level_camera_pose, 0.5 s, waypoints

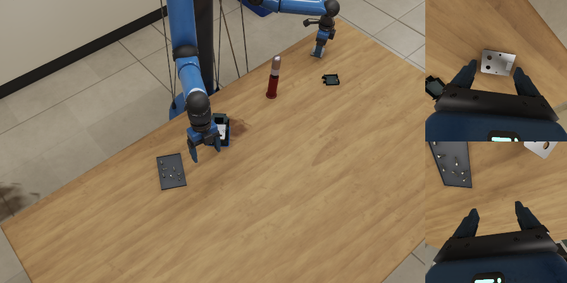R -31 1201 813, 10 98 -18, 87 0 49, 80. L 495 1331 1489, 0 100 0, 41 0 91, 82. Base. Camera 1359, -1 81 58, 100 1 0
R492800453510598482587500549080 L624833622500600500541500591082 B500500500

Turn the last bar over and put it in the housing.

L624836622
